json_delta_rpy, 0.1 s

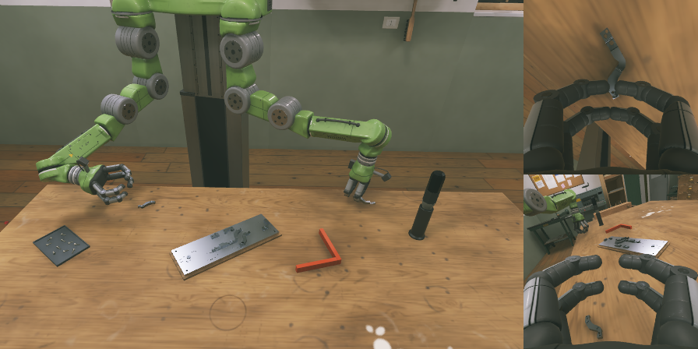R 479 -46 132, -9 99 -12, 97 5 -25, 18, tips 18 -17 131, 18 17 131, -18 17 131, -18 -17 131. L 179 637 23, -4 -9 -100, 95 -32 0, 5, tips 18 11 131, 18 -9 131, -18 -6 129, -18 6 129. Base. Camera 1163 556 717, -81 -21 -55, -26 96 1

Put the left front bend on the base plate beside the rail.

{"left": {"position": {"x": 0.0, "y": 0.0, "z": 2.0}, "grip": 0.00}}
